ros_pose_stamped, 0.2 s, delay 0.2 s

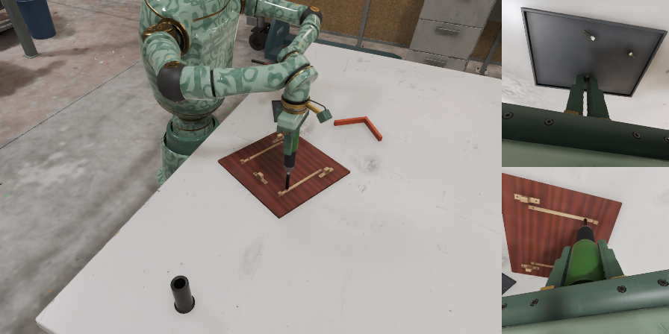R 589 -357 188, 0 0 -100, 0 -100 0, 36. L 444 69 17, 11 5 -99, -38 92 0, 7. Base. Camera 815 -1074 792, -32 66 -68, 90 44 0
right_pose: {position: {x: 0.5886, y: -0.3570, z: 0.1878}, orientation: {x: -1.000, y: 0.002, z: 0.000, w: 0.002}}
right_gripper: {position: 0.0364}
left_pose: {position: {x: 0.4438, y: 0.0689, z: 0.0172}, orientation: {x: -0.194, y: 0.979, z: 0.013, w: 0.060}}
left_gripper: {position: 0.0070}
base: {forward: 0.0000, left: 0.0000, turn_left: 0.000}

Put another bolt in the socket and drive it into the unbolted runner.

right_pose: {position: {x: 0.5885, y: -0.3569, z: 0.1891}, orientation: {x: -1.000, y: 0.003, z: 0.000, w: 0.001}}
right_gripper: {position: 0.0008}
left_pose: {position: {x: 0.4454, y: 0.0692, z: 0.0140}, orientation: {x: -0.195, y: 0.981, z: 0.001, w: -0.003}}
left_gripper: {position: 0.0085}
base: {forward: 0.0000, left: 0.0001, turn_left: 0.000}
